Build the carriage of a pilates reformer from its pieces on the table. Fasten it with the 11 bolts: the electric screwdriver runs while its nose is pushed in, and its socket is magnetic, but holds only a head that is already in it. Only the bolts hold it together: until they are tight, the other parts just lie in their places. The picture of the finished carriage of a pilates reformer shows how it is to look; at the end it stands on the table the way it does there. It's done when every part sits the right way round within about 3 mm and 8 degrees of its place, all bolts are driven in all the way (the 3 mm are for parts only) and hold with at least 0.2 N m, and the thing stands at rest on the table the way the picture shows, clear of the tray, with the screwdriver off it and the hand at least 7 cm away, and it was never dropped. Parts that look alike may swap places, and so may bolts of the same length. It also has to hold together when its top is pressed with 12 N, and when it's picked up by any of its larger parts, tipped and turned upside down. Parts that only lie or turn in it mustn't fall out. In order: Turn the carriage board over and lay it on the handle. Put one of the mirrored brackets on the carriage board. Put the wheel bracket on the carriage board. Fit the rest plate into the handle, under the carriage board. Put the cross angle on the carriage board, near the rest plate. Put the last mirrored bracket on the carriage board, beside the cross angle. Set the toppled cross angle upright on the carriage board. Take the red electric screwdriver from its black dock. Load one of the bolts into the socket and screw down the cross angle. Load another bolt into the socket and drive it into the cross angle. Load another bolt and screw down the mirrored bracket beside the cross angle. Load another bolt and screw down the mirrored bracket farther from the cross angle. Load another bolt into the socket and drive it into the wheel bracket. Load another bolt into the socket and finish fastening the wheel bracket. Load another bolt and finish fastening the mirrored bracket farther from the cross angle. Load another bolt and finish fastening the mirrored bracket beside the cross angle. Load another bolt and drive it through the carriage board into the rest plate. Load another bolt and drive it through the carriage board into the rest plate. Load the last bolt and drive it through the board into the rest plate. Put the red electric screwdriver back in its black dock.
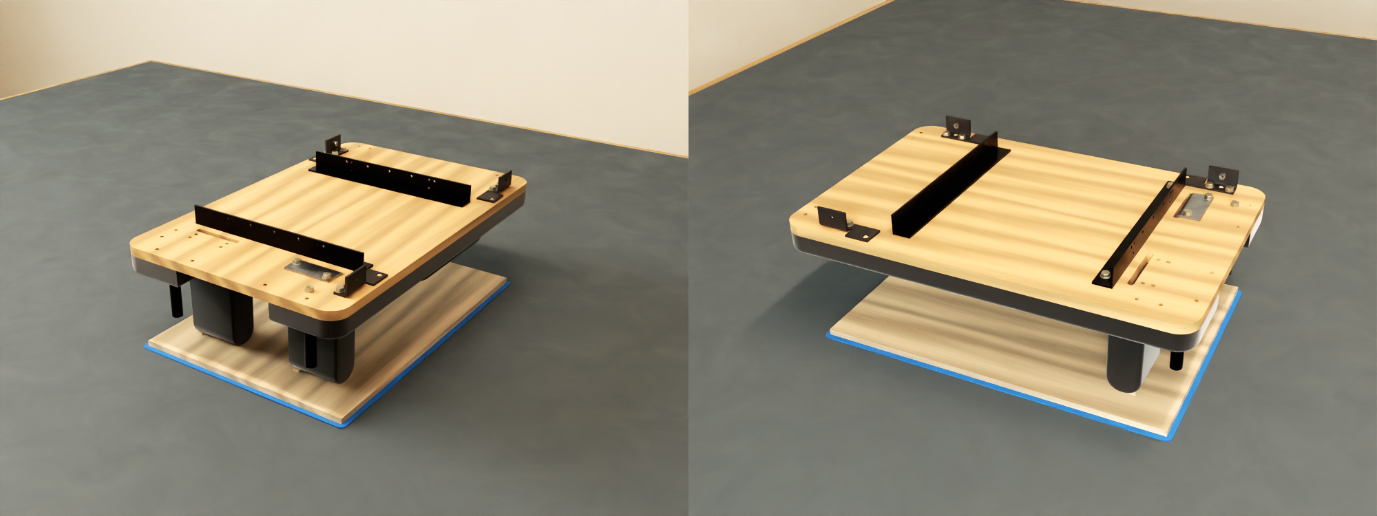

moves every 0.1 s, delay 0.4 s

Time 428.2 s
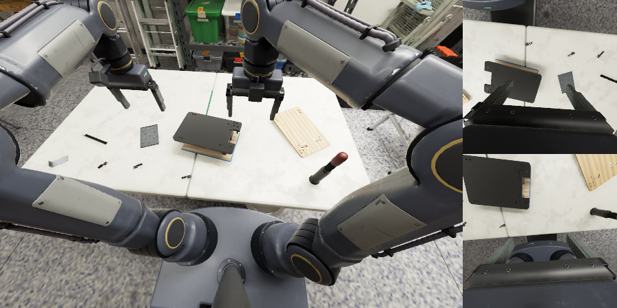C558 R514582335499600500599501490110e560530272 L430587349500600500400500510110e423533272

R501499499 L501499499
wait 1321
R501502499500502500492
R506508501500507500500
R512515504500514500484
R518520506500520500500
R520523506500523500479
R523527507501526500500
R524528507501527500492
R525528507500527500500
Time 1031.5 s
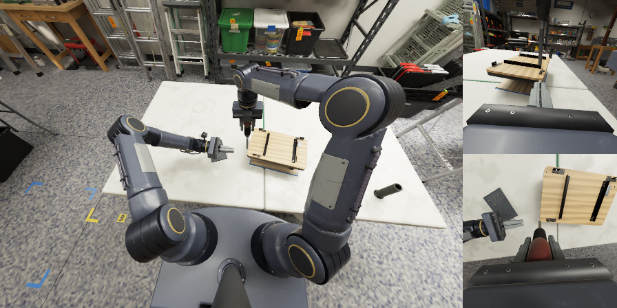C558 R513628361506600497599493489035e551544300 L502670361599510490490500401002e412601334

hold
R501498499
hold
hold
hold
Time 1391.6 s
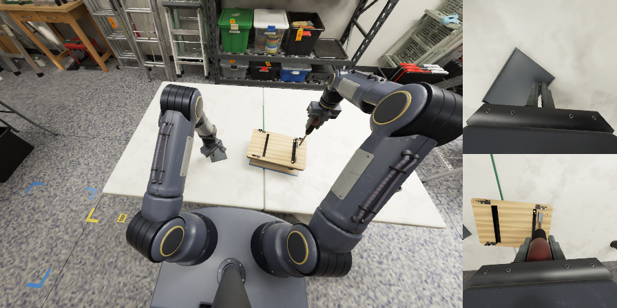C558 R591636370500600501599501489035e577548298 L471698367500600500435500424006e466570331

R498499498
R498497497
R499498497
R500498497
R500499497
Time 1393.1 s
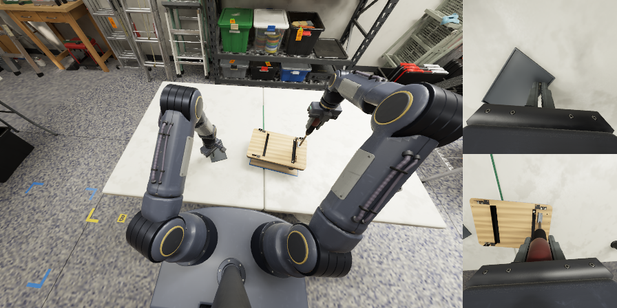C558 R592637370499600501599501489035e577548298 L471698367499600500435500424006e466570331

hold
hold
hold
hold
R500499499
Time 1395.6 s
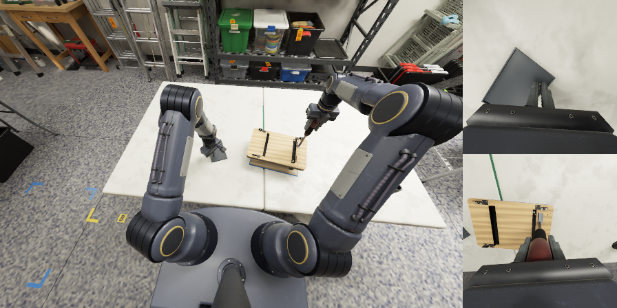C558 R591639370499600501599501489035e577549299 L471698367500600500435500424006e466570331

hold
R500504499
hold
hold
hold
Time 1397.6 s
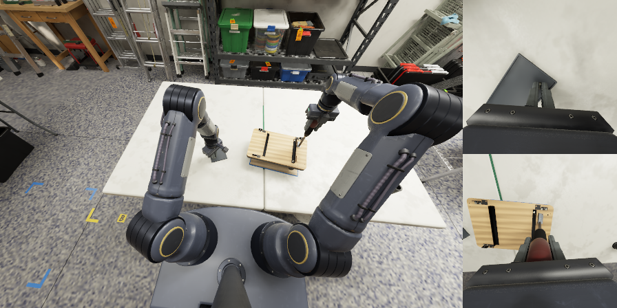C558 R591640370499600501599501489035e577549299 L474698367500600500435500424006e468570331

R501503499 L497500502
L496501502
L497501502
R500504498 L498501501
L499501501
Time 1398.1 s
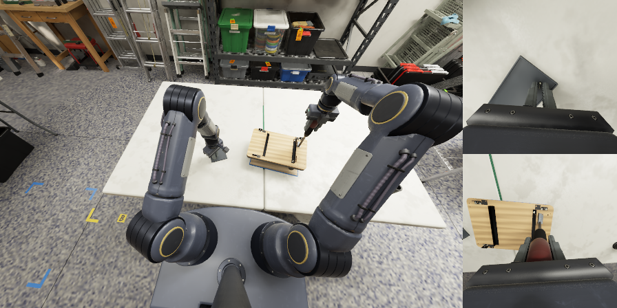C558 R591640370499600501599501489035e577549299 L475698367500600500435500424010e468570331

L500502500
hold
hold
R501503499 L500500499500500500490
R501504499
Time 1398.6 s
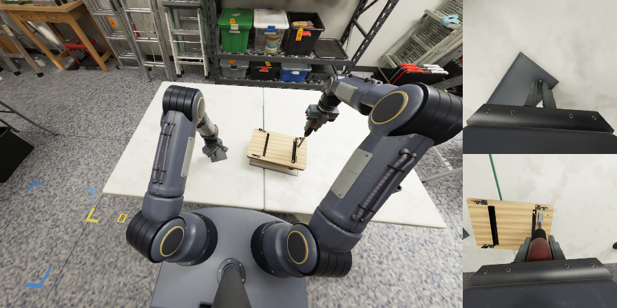C558 R591640370499600501599501489035e578549299 L473699368500600500435500424010e467571331

hold
hold
L500500499
hold
hold
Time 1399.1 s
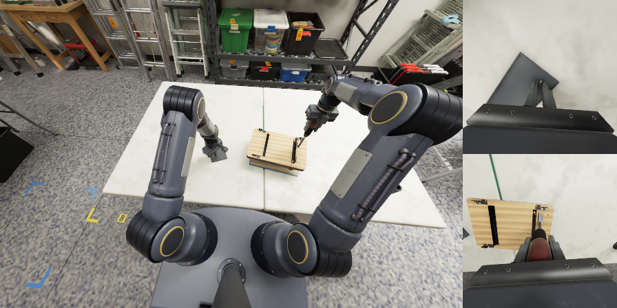C558 R591641370499600501599501490035e578549300 L473699368500600500435500424010e467571332

R501504499
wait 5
R501503499 L500497499
R501501499 L500490498500500499500
R497500498500500495500 L503484498498498495500
R488500498501500488500 L509481496495496489500
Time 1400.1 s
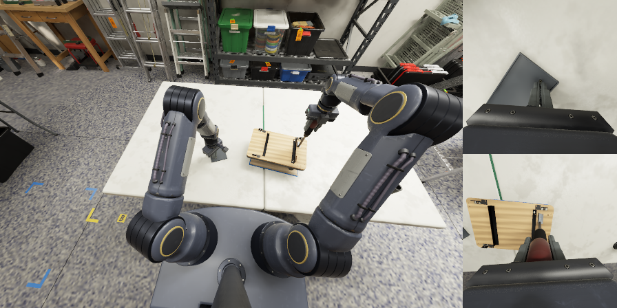C558 R591640370499600500599501489035e578549300 L474699368500600500435500424002e468571332

R478502498501500480500 L515482495492494482500
R473504498502500476500 L519483494490492476500
R472507498502500475500 L522485494488490472500
R473510497502500476500 L524485493487489470500
R479509497502500481500 L525483494487489469500
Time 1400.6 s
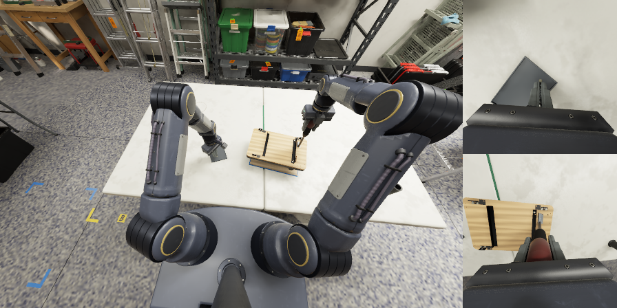C558 R588640370509600501599491489035e574547299 L476693366511599495438503421002e461567330

R488505497501500489500 L524482495488489469500
R497499497 L524482494488489469500
R503490497500500501500 L523481494487489469500
R506483498500500504500 L522480493487489469500
R506482499500500506500 L520480494487489470500
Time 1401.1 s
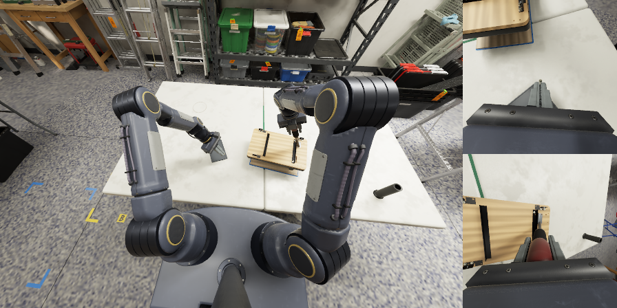C558 R574643369548588504587453488035e550546302 L489684363560578482458511410002e435573333

R501485499499500508500 L517482495488490472500
R492486498499500509500 L514485497490491477500
R479488497500500509500 L510490498494494484500
R466491495500500508500 L505495498497497492500
R456493495500500508500
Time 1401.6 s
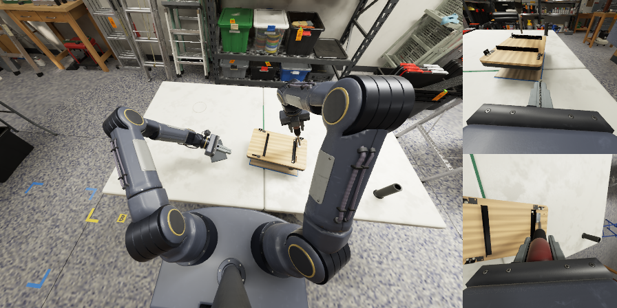C558 R576638368543590504590458489035e552544300 L499674361594531484482505402002e415592333

R451494496499500507500
R448494496499500508500 L500500499500500500500
R450496496500500507500
R450496495500500508500
R450496494499500508500
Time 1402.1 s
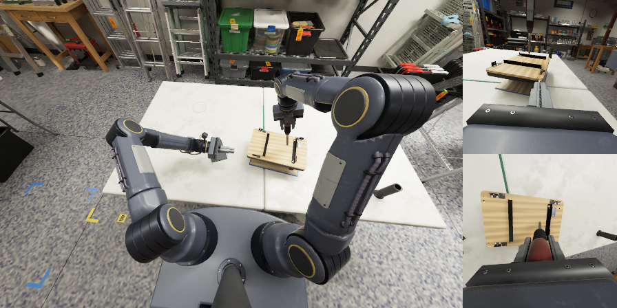C558 R560633367528596503595472489035e554541296 L503671360599511490490500401002e409603332

R450495494499500507500
R450494494500500507500
R451494494500500507500
R452494496500500508500
R454495497500500507500 L501499499
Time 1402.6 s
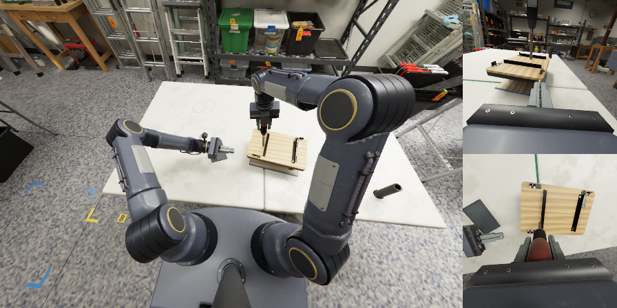C558 R535632365516599501598484489035e548541296 L503671360599510490490500401002e409604332

R461495496500500506500
R472496495500500504500
R488497497500500502500
hold
hold
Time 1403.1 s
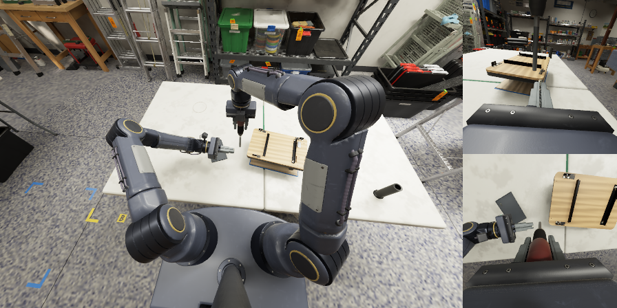C558 R506629363502600500599498489035e541543298 L503671360599511490490500401002e409604332

hold
hold
hold
hold
hold
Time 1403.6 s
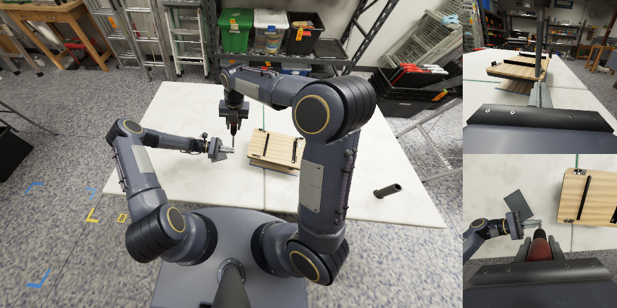C558 R501629362500600500599500489035e539544298 L503671360599511490490500401002e409604332

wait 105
L498498502
L496496506
L497495505
L500494501
L502493499
L501493499
L501493499
R501499498 L501492499
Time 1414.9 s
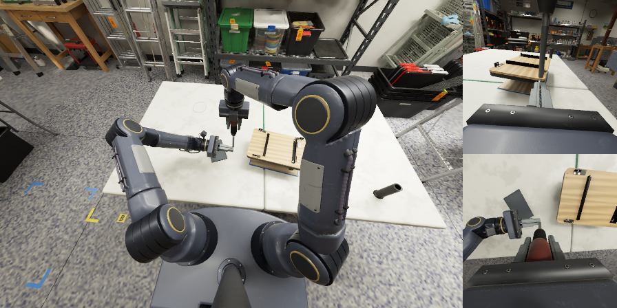C558 R501629362500600500599500490035e539544298 L501670362599511490490500401002e409603332

L502492499
hold
hold
L501496499
L501497499
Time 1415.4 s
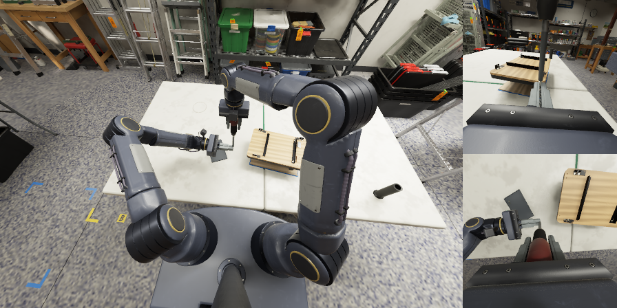C558 R501628362500600500599500489035e539543298 L501668362599511490490500400002e409600332

L500498499
hold
hold
hold
hold
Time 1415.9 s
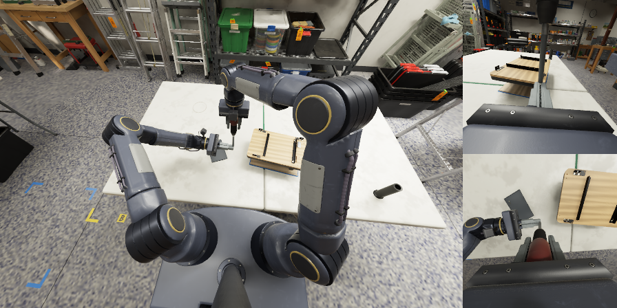C558 R501628362500600501599500490035e539543298 L502666362599511490490500401001e409600332

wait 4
L501499499500500499515
hold
hold
hold
L500500499
R503498499 L495499499501500500500
R506498499 L488497499503501501500
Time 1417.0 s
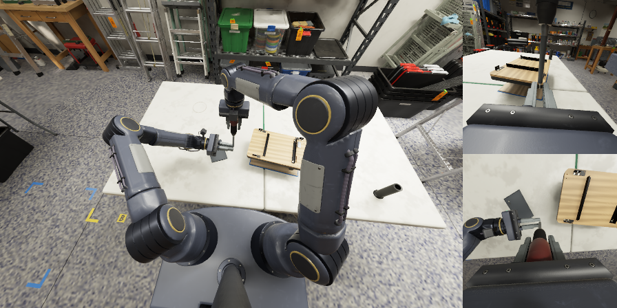C558 R501628362500600500599500490035e539543298 L502666362599510490490500401017e409600332

R516498501 L483496501508504502500
R526498503 L483495503515507503500
R539498504 L487494504522510504500
R549498505 L491492505529513505500
R554497506 L494491504532515505500
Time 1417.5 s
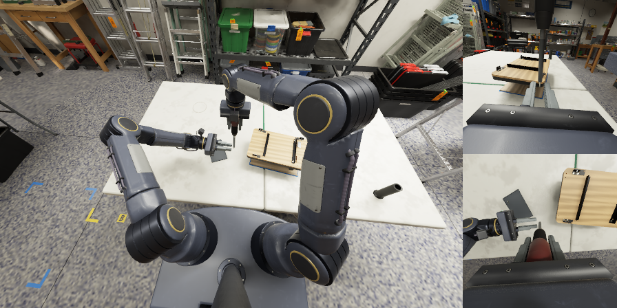C558 R503629362500600500599500490035e539543298 L498666362599511489489503401017e408599331

R553498506 L494492504533516504500
R554498506 L493495504533518504500
R552499506 L493499504532519503500
R551498507 L493501504531520502500
R551498509 L493501504532520502500
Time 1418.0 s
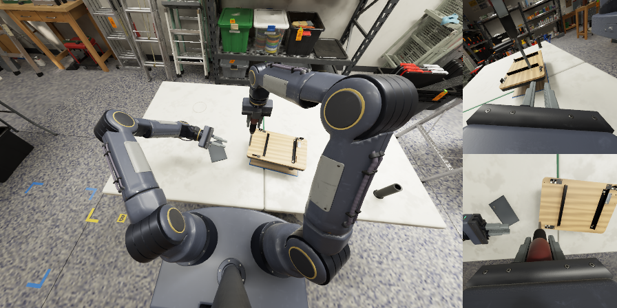C558 R523628365499600500599501490035e550541296 L492663365594525478469540414017e409592330

R550499509 L494502504530521502500
R551500508 L492504506529522501500e506500503
R552499507 L492506506529524501500
R551498506 L492506505528525501500
R551498505 L491506505527526500500
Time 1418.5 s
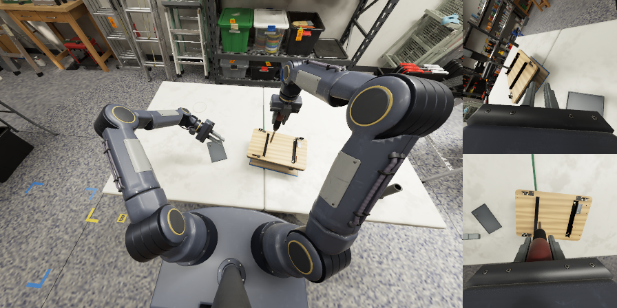C558 R550628370500600500599501490035e561542296 L488662368583546468445576466017e412587330

R551498505 L490507505527527500500
R545501506 L491507506526527500500
R538504506 L491507506525528500500
R526508505 L490508506523529500500
R514508504 L490507506522530500500
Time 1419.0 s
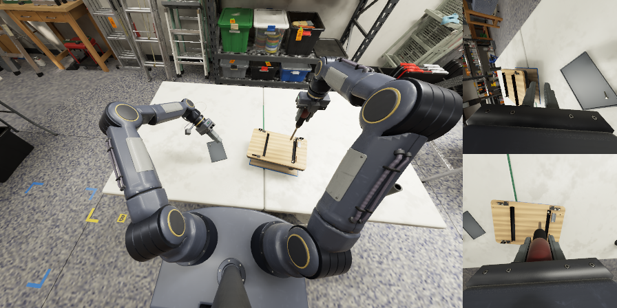C558 R578628374500600500599500490035e571546299 L483665371567565464444576534017e415586332

R506505502 L490507506522531500500
R502501500 L491507506521531500500
L491508506519531501500
L491510507518532501500
L491512508518533502500
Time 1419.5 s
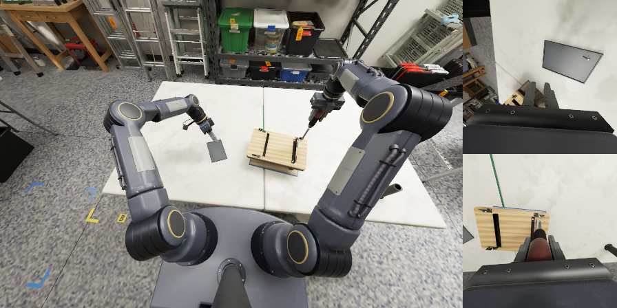C558 R595632377500600501599500490035e577552303 L478670375546582466483545588017e418586333

L491512508517533502503e503506503
L491512507515533502500
L490514507515534503497
L491516507514534503500
L491519507513534504492
